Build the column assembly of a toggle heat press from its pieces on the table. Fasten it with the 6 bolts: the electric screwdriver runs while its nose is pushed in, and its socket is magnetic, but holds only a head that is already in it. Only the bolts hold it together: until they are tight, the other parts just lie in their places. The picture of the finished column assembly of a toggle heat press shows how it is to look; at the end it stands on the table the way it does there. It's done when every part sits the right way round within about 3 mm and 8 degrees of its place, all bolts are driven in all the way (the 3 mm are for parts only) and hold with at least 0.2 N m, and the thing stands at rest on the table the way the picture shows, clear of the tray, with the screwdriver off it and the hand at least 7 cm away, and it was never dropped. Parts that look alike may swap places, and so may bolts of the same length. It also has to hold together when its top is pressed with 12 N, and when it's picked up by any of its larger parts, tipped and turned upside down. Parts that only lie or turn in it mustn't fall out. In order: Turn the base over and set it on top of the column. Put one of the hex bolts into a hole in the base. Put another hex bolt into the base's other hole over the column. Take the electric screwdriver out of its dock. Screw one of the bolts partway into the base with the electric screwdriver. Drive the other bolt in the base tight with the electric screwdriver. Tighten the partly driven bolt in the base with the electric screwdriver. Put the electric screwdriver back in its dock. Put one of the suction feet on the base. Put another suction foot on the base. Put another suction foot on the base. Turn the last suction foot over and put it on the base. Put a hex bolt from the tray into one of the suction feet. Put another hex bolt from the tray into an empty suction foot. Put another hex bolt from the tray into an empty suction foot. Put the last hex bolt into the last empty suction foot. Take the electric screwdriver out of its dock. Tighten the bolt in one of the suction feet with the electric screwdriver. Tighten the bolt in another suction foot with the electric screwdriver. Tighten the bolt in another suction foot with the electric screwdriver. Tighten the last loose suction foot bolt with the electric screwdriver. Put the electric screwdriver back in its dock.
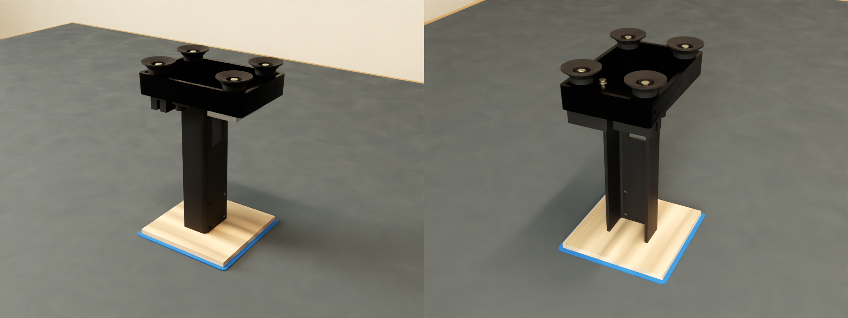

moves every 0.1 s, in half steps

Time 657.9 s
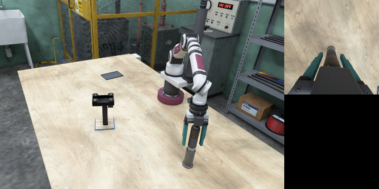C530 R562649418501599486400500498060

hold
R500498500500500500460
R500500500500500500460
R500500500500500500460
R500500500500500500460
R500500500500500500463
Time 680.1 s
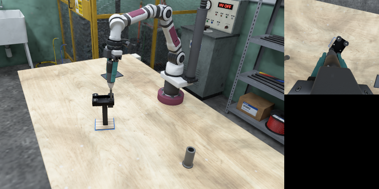C530 R471610478489599491439501579036

R500506500
hold
R500506500
hold
hold
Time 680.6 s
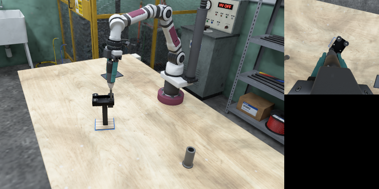C530 R471610478489599491439501579036

R500506500
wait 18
R500506500
hold
hold
hold
hold
hold
hold
hold
hold
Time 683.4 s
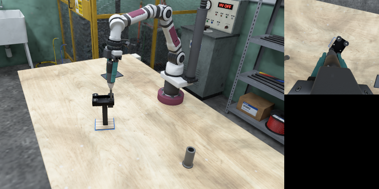C530 R471610478489599491439501579036

hold
hold
hold
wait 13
R500494500
R500476500
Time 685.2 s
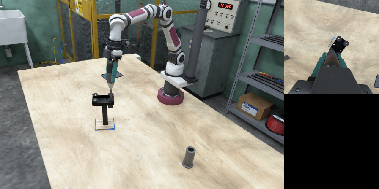C530 R471609478489599491439501579036

R496462516
R489450541
R485458553
R486470550
R490484536
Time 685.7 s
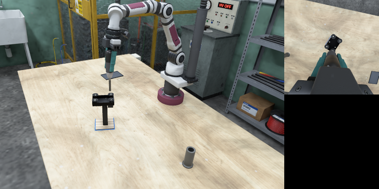C530 R469600487489599490439501579036

R495492518
hold
hold
hold
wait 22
R502506501
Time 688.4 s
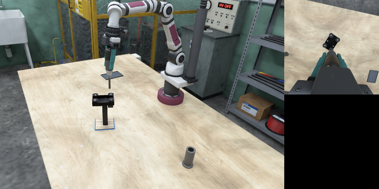C530 R468599489489599491439500579036

R507516502
R509522503
R507524504
R505520503
R502514501
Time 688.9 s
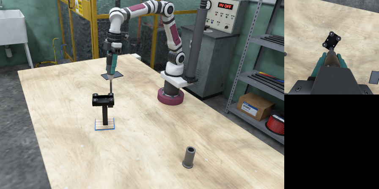C530 R470605490489599491439501580036

R500508500
R500506500
R500504500
hold
R500500500
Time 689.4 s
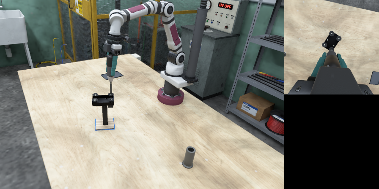C530 R470607490489599491439500579036

R500500500
R498500501
hold
R498498501
R498498501
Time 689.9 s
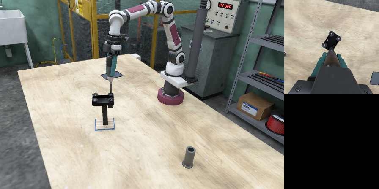C530 R469608490489599491439501579036

hold
R499498502
R499496502
hold
hold
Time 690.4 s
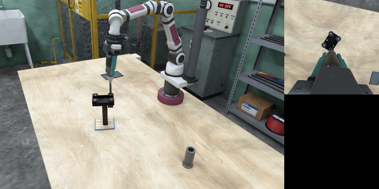C530 R469607490489599491439500579036

hold
R500500500
hold
R502500499
R502500499
hold
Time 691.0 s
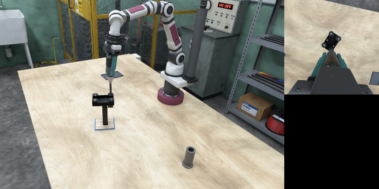C530 R469608490489599491439500579036

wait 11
R500500500
hold
R500502500
R500504500
hold
R500506500
hold
R500506500
hold
hold
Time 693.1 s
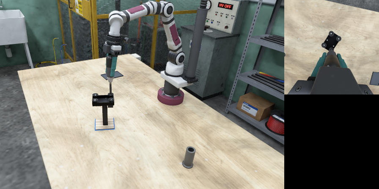C530 R469608490489599491439501579036

R500506500
hold
hold
R500506500
hold
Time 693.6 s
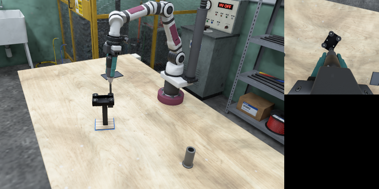C530 R469609490489599491439500579036

R500506500
hold
R500506500
hold
R500506500
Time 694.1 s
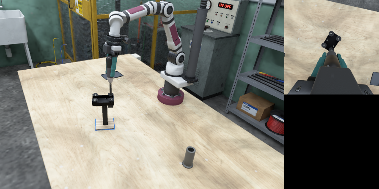C530 R469609490489599491439500579036

hold
R500506500
hold
R500506500
hold
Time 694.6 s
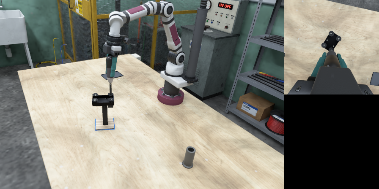C530 R469609490489599491439500579036

R500506500
hold
R500506500
hold
R500506500
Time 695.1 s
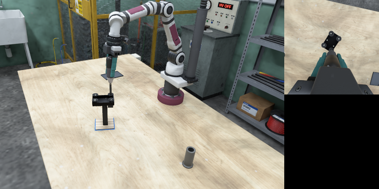C530 R469609490489599491439500579036

hold
R500506500
hold
R500506500
hold
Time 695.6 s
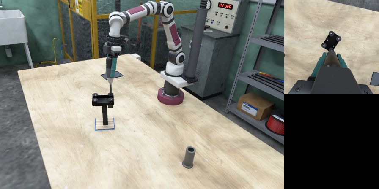C530 R469609490489599491439500579036

R500506500
hold
R500506500
hold
R500506500
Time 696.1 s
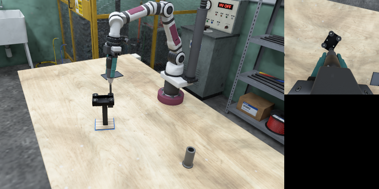C530 R469610490489599491439500579036

hold
R500508500
hold
hold
hold
